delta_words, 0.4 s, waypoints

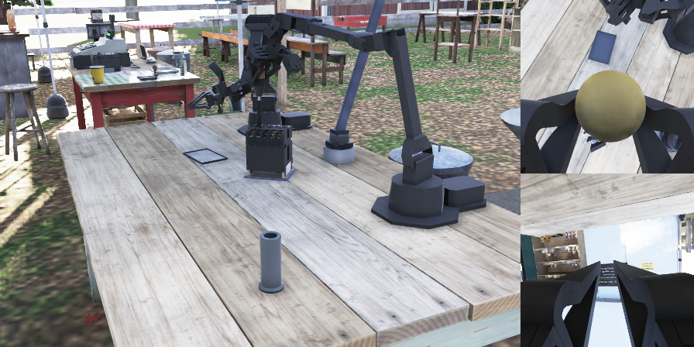R -242 355 1816, -94 29 -20, 20 -3 -98, 15. L -11 246 1629, -37 86 35, 70 1 71, 35. Camera 525, -1 31 95, 100 2 0

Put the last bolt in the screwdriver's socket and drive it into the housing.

R right 0 tipaway 0 L left 1 down 6 tipnear 1 close 10
